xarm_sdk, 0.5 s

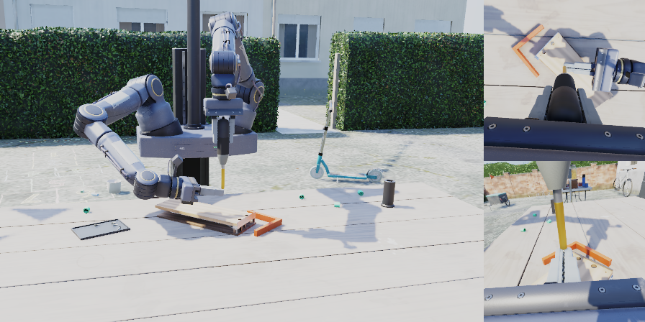R 555 -16 109, 0 99 -16, 100 0 0, 1. L 553 -6 273, 1 0 -100, -5 -100 0, 36. Base. Camera 1902 -309 538, -94 25 -23, 25 97 2
right.set_servo_cartesian([554.7, -16.2, 109.4, -179.1, -81.0, 89.0])
right.set_gripper_position(9)
left.set_servo_cartesian([552.8, -6.4, 273.4, -179.8, -0.3, -2.8])
left.set_gripper_position(279)
base.move(0.0, 0.0, 0.0)

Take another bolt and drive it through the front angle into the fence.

right.set_servo_cartesian([554.9, -16.4, 109.5, -178.6, -81.1, 88.4])
right.set_gripper_position(0)
left.set_servo_cartesian([553.0, -7.1, 273.3, -180.1, -0.3, 18.8])
left.set_gripper_position(152)
base.move(0.1, 0.1, 0.0)
